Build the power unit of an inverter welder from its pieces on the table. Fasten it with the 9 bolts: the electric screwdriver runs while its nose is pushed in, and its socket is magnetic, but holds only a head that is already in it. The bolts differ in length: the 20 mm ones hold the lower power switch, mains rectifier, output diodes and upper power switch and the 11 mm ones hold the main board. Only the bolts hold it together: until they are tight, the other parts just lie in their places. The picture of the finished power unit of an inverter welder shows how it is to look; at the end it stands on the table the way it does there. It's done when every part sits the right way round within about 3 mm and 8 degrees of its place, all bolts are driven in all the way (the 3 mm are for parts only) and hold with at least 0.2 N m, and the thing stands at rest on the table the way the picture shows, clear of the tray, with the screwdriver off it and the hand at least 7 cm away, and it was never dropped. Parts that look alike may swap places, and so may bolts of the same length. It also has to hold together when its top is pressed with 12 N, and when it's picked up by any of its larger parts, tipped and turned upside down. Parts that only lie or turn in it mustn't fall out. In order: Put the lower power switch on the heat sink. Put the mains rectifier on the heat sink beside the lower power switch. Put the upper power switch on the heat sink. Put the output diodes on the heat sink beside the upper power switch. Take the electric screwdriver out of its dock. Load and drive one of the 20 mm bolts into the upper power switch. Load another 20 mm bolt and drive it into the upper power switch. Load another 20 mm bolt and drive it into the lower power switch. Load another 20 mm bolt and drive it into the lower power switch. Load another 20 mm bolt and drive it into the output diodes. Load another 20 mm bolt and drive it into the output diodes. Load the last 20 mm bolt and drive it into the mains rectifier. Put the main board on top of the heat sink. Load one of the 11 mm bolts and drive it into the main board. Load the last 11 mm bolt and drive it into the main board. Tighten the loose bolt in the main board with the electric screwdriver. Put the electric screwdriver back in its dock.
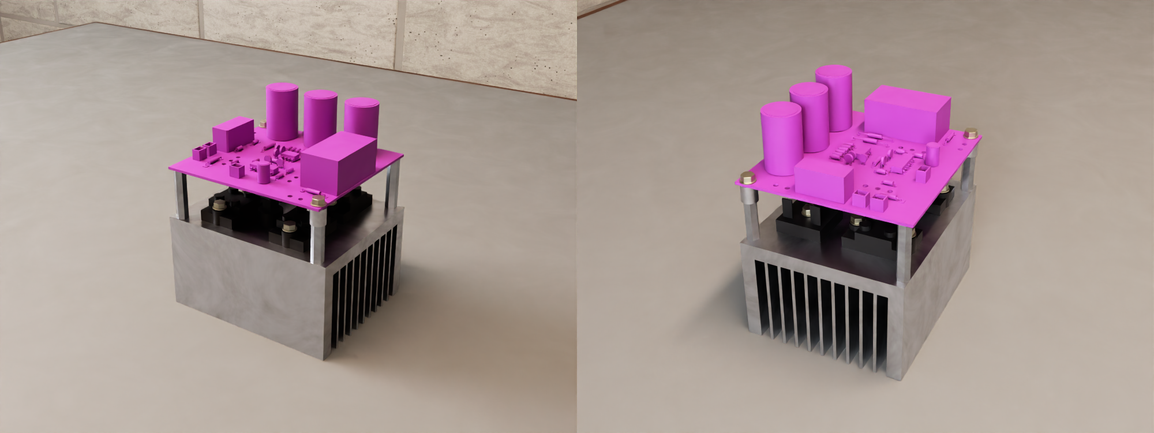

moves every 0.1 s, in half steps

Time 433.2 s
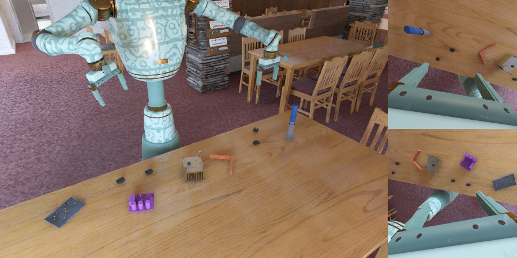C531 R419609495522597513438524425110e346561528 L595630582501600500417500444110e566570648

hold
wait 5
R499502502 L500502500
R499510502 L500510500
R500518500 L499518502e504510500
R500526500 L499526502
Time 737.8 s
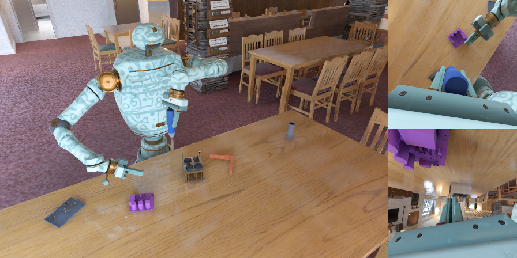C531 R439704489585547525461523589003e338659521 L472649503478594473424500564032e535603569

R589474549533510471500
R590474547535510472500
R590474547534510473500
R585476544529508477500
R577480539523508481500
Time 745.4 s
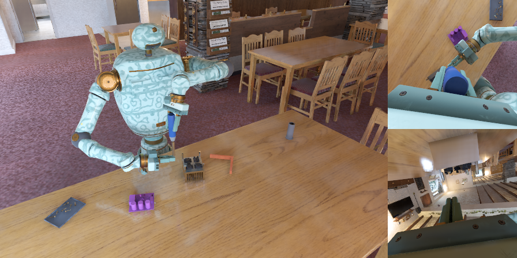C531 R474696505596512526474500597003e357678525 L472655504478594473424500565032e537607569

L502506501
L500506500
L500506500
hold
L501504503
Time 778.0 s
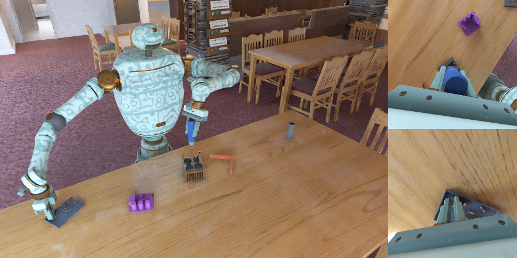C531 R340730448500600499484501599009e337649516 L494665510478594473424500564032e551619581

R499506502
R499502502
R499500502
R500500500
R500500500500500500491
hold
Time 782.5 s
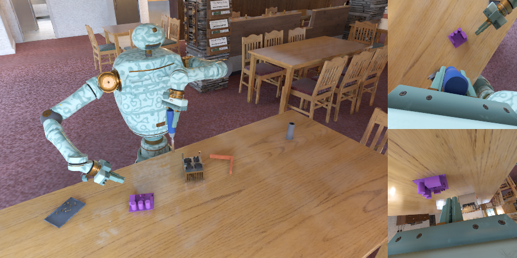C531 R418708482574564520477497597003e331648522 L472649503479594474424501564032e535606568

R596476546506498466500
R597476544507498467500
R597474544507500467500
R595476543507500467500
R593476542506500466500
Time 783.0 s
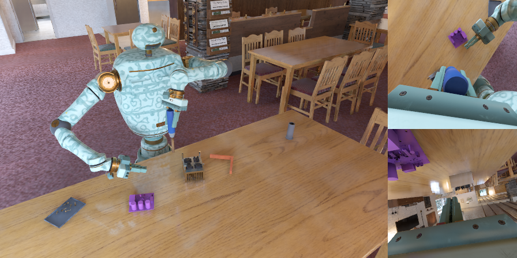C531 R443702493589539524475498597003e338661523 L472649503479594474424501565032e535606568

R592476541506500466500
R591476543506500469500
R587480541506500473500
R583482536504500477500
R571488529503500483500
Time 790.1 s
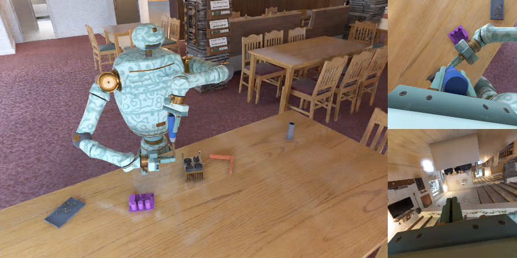C531 R474696505596512526474500597003e358680526 L472656504478594473424500564032e537611568

hold
hold
L500502500
L500498500
L500494500
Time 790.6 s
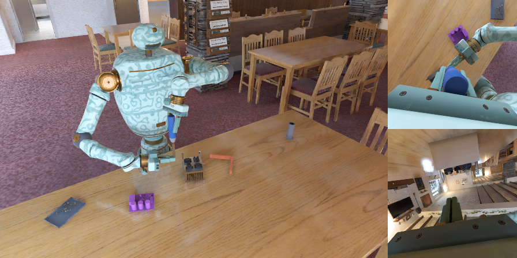C531 R474696505596512526474500597002e358680526 L472656503478594474424500564032e536610568

hold
L499498502
hold
hold
L501498503
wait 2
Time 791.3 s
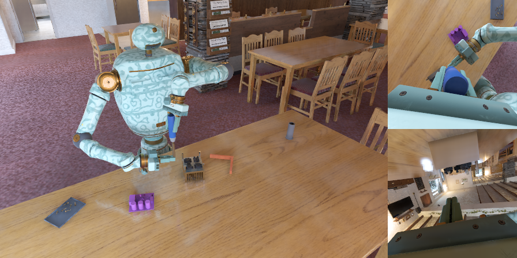C531 R474696505596512526474500597002e358680526 L472656504478594474424501565032e536610568

hold
hold
hold
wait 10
R499500502500500500515
R499500502500500500511
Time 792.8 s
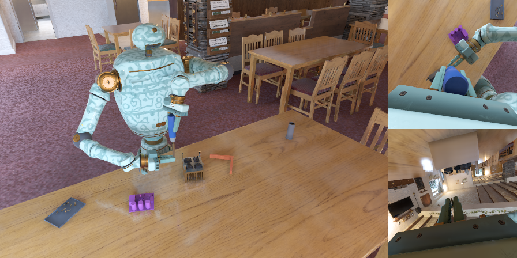C531 R474696505596512526474500597017e358680526 L472656504478594474424501565032e536610568

hold
hold
R497498501
R492498498 L501494503
R486498496 L503492506
R473496494 L513494514
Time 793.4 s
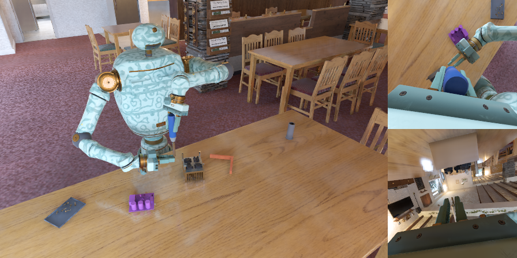C531 R473696505596512526474500597013e357680526 L473655504479594474424501564032e537610568

R461494491497500501500 L521496524
R449496489488496500500 L531500534
R442502485477492500500 L537504540
R438508483462486501500 L541508544
R437514482448480502500 L543510545500500500500
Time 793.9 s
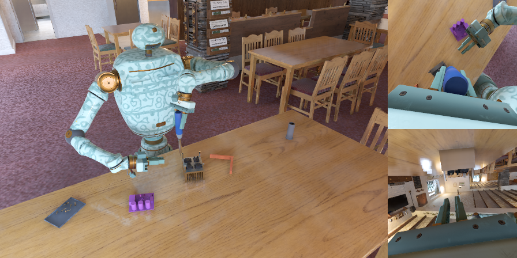C531 R459696501594517528469515594013e349675527 L481656512478594473424501564032e546611576

R433516480438476504500 L542510543
R434518478433476505500 L541510542
R432518477430476506500 L535514536
R432520477430474506500 L525518528
R432518475431474504500 L516526516
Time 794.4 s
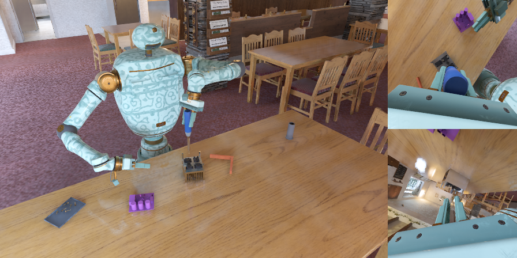C531 R442701495587539531450561562013e341668527 L490660522478594473424501564032e555614586

R432518475433474505500 L509530508
R432518475433472505500 L502530504
R433520476435468504500 L501526503
R433520476441460506500 L499518502
R431518476445454508500 L499512502
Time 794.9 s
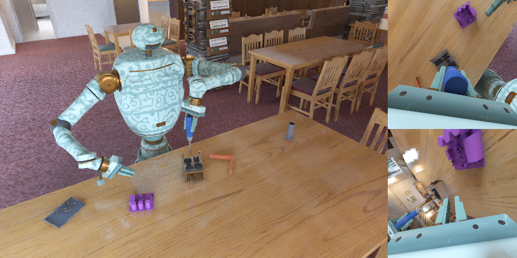C531 R426705489578557524440579509013e334663529 L491668523479594473424501564032e556619587

R431516476447452509500
R430518478448450510500
R430518478450448511500
R431518476450446511500
R431518476448446510500 L502498501
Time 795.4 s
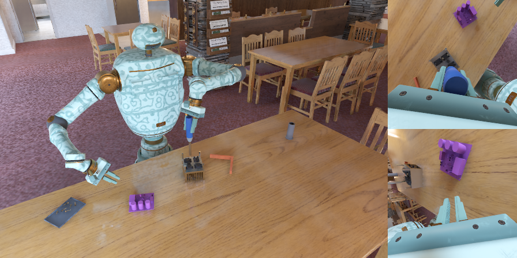C531 R406710482560576524447560441013e332658528 L491669523478594473424501564032e556619587

R431518476448448510500
R429516475453446510500
R432516475456444512500
R432518475463442513500
R431516476467438513500
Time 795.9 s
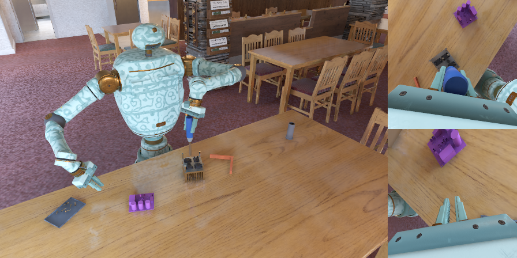C531 R388715476542589516483525404013e329656530 L492669523478594473424501564032e556619587

R429514475473434515500
R426516476477432517500
R426516476478432518500e510508494
R427514474476432518500
R429514475476432518500
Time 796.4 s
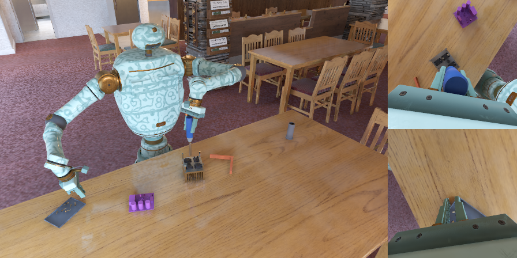C531 R369719469520597514540505409013e331657528 L492669523479594473424501564032e556619587

R431514476478432518500
R435514477478438518500
R444512477480444514500
R457508482486458513500
R471504490491472508500
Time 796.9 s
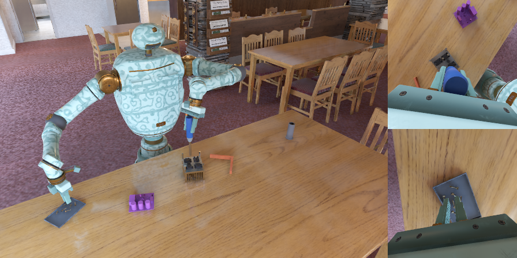C531 R353723463502600502581500441013e330658530 L491669523479594473424501564032e556619587

R487502495494486503500
R496500500
hold
R500498500
hold
hold
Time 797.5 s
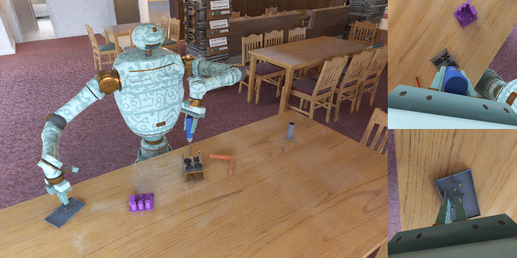C531 R351723463500600500584500446013e329658531 L492669523479594473424501564032e556619587

hold
hold
hold
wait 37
L499498502
hold
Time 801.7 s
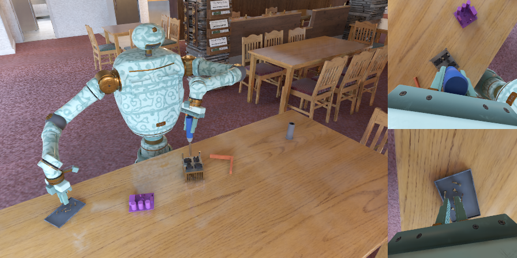C531 R351723463500600500584500446013e329658531 L491669523479594473424501564032e556619587

L499502502
L499504502
L499506502
L499508502
L499508502
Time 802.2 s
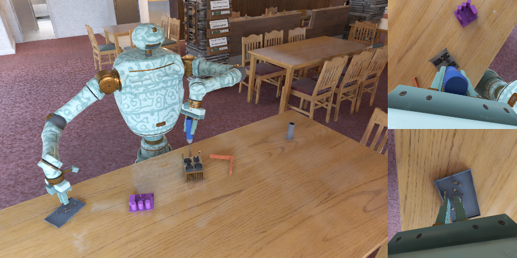C531 R351723463500600500584500446013e329658531 L491671523479594473424501564032e556620587

L499508502
L499508502
L499508502
L500508500
L502508501
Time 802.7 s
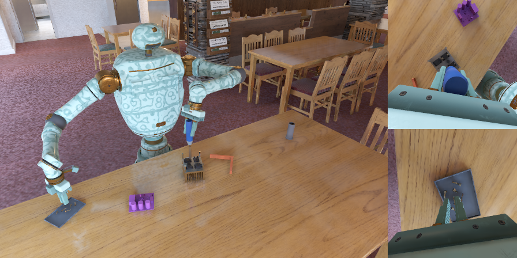C531 R351723463500600500584500446013e329658531 L491674523479594473424501564032e556622587

L502506501
L499498502
hold
hold
hold
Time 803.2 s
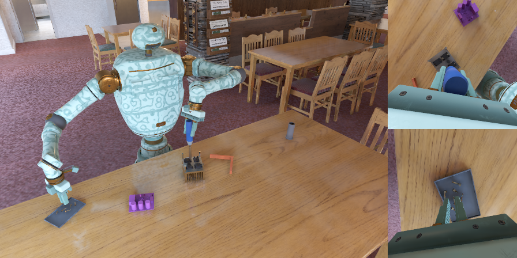C531 R351723463500600500584500446013e329658531 L491674523479594473424501564032e556622587

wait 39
L499502502
L499506502
L500508500
L502508501
hold
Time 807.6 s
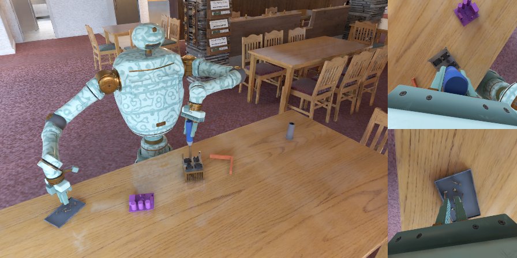C531 R351723463500600500584500446013e329658531 L491675523479594473424501564032e556623587

L499508502
hold
L500508500
L500508500
hold
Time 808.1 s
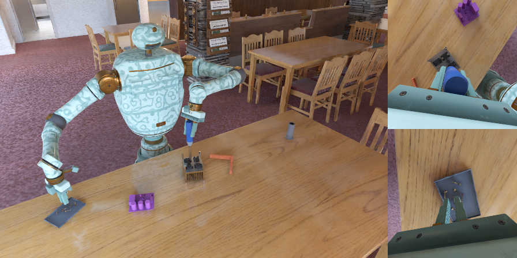C531 R351723463500600500584500446013e329658531 L491675523479594473423501564032e556623587

L499508502
hold
L500510500
hold
hold
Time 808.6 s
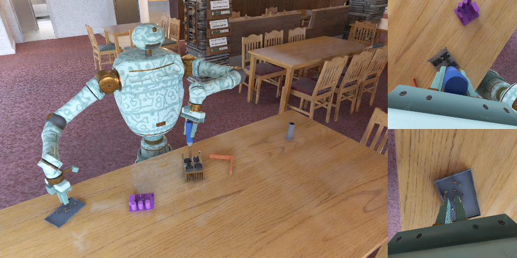C531 R351723463500600500584500446013e329658531 L491675523479594473423501564032e556623587

hold
hold
L499508502
L499510502
hold
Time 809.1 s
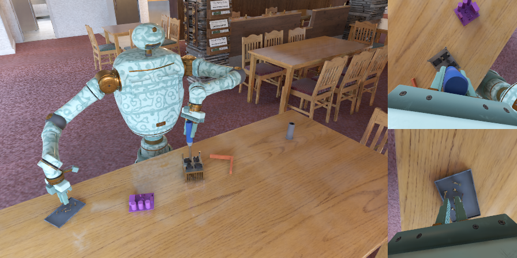C531 R351723463500600500584500446013e329658531 L491676523479594473424501564032e556623587

hold
hold
hold
hold
L500510500
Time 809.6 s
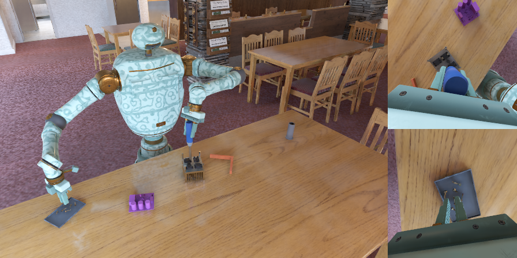C531 R351723463500600500584500446013e329658531 L491676523479594473424501564032e556624587

hold
hold
hold
hold
hold
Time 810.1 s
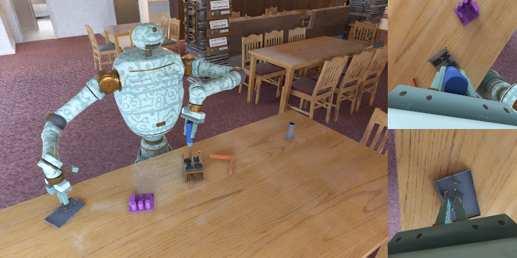C531 R351723463500600500584500446013e329658531 L491676523479594473423501564032e556624587

L500510500
hold
hold
hold
L499510502
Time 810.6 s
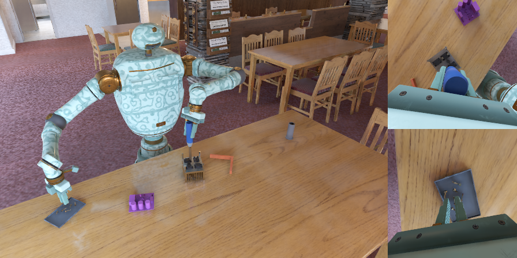C531 R351723463500600500584500446013e329658531 L491676523479594473423501564032e556624587

hold
hold
hold
L500510500
hold
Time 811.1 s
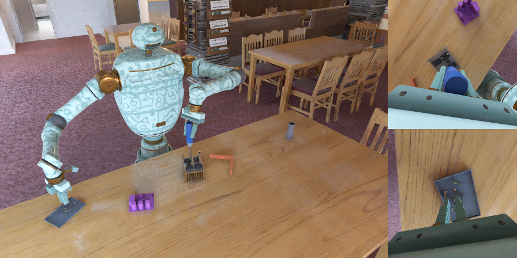C531 R351723463500600500584500446013e329658531 L491677523479594473423501564032e556624587

hold
hold
hold
hold
hold
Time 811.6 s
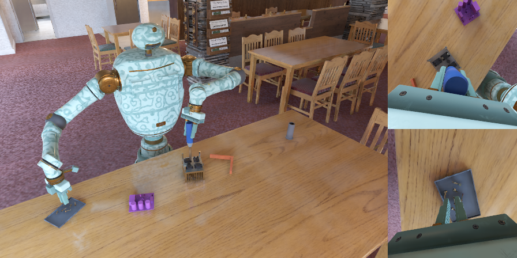C531 R351723463500600500584500446013e329658531 L491677523479594473423501564032e556624587

hold
Le502498501
hold
hold
hold
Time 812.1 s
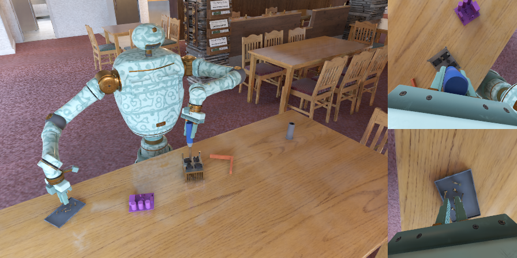C531 R351723463500600500584500446013e329658531 L491677523479594473423501564032e556623587

hold
hold
hold
hold
hold
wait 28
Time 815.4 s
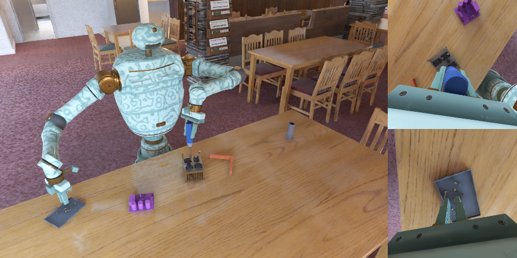C531 R351723463500600500584500446013e329658531 L491677523479594473423501564032e556623587

hold
hold
hold
hold
hold
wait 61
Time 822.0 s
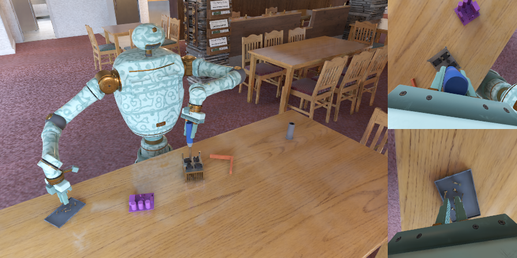C531 R351723463500600500584500446013e329658531 L491677523479594473424501564032e556623587

R500502500500500500496 L500506500
R498506496 L499500502
R497510494 L499488502
R496516491500502500500 L499474502
R496522491 L500460500
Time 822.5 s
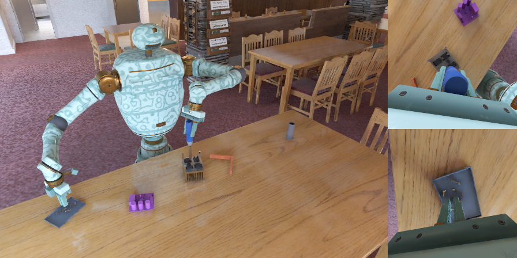C531 R350726461500600500584500445008e330659530 L491673523479594473424501564032e556622587

R495524493 L500448500
R496522495 L499454502
R498518496 L499466502
R500514500 L499480502
L500490500
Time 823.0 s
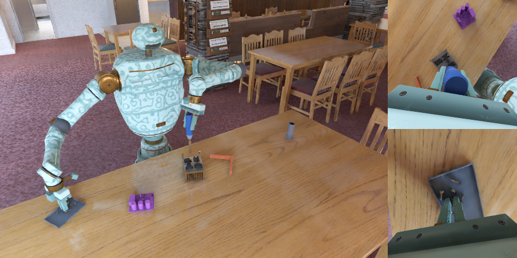C531 R350731460500600500584500445008e334662529 L491665523479594473424501564032e556615587

R499502502
R500500500500502500500
hold
hold
R499500502500500500492
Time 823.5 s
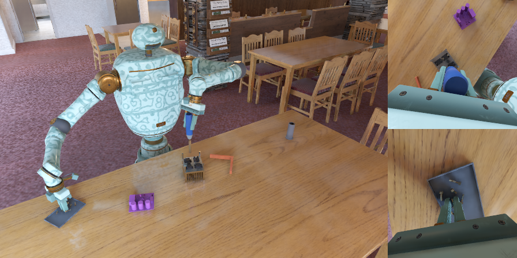C531 R350731460500600500583500444008e334663529 L491665523479594473424501564032e556615587

hold
hold
hold
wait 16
R500494500 L495492497
R502486501 L485486489
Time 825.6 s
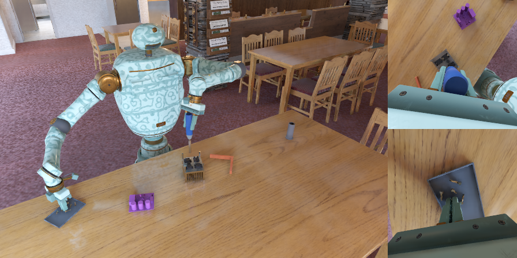C531 R350731460500600500583500444003e334663529 L491665522478594473424501564032e556615586

R503474502500502500500 L473476475
R505466503501506498500 L462468462
R517462507505516496500 L452458452
R530464515511530493500 L446452446
R549472523516546488500 L445452448
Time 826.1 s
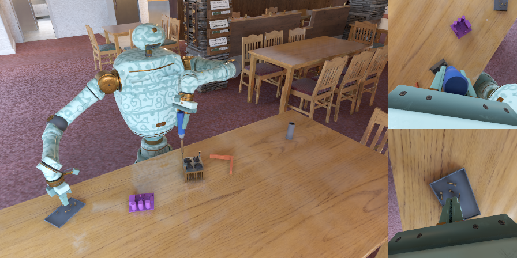C531 R354723462503600503576500435003e331658528 L481656512479594474424501564032e545609576

R562480529521558484500 L449456452
R570484531522564482500 L462464462
R573484530522568482500 L474474473
R574484531523568481500 L486486488
R574484531523568481500e498504508 L495494497499500502500
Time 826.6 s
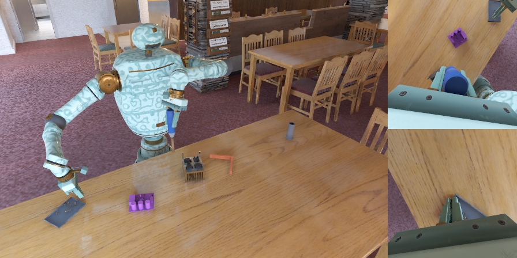C531 R371718469522596514530507405003e331656527 L472649503479594474424501565032e535605568

R575484529524568482500
R576484528524568482500
R575484527528566484500
R573484526534564485500
R573486526541560489500
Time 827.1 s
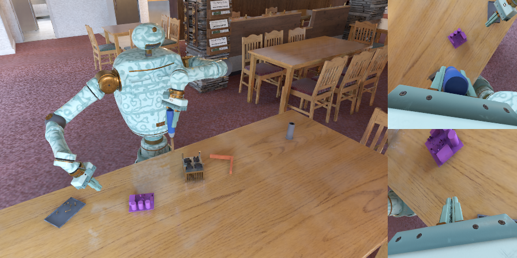C531 R391714476545588516474530408003e330657529 L472649503478594473424500564032e535605568

R574484528545556489500
R574482528548552488500
R573482530550552489500
R574482528550552489500
R574482528550552489500
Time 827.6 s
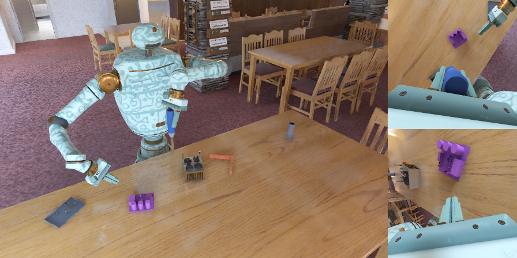C531 R410711483562574525442565451003e333659527 L472649503478594473424500564032e535605568

R574482528550552489500e510522506
R575482527552552490500
R573482526554550490500
R570480526558544492500
R571480529561538494500
